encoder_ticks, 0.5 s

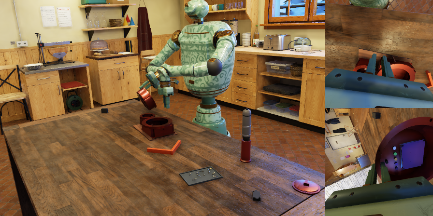R joints 45 31 -77 124 26 -123 37, 471 -128 182, 85 -17 -49, -48 10 -87, 13. L joints 70 34 -82 97 100 -104 87, 465 150 118, 0 0 -100, 14 99 0, 16. Torso joints 352. Base. Camera 1395 1564 615, -51 -81 -29, -83 55 -6
2559,2396,1174,3457,2345,651,2465,13,2847,2433,1120,3157,3189,860,3043,16,352,0,0,2048

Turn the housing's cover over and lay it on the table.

2682,2534,1031,3537,2165,1010,2360,0,2966,2514,1126,3256,3355,774,3092,20,352,0,0,2048
